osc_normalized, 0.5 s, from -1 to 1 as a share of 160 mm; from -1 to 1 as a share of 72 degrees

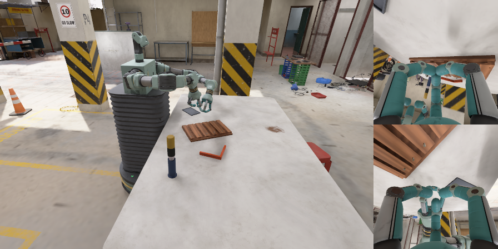R 468 -86 150, 14 38 -92, -68 71 19, 14, tips 0 -15 132, 13 8 132, -13 8 132. L 515 -10 67, -22 -61 -77, 79 35 -50, 0, tips 0 8 131, 7 -3 131, -7 -4 131. Base. Camera 585 -1430 702, -13 88 -47, 99 14 0

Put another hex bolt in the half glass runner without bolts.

[0.252, 0.324, -0.026, 0.096, -0.021, 0.006, 0.80, 0.000, 0.000, 0.000, 0.000, 0.000, 0.000, 0.000, 0.000, 0.000, 0.059, -0.014, 0.030, 0.007, 0.264, 0.269, 1.00, 0.000, 0.000, 0.000, 0.000, 0.000, 0.000, 0.000, 0.000, 0.000, 0.000, 0.000, 0.000]
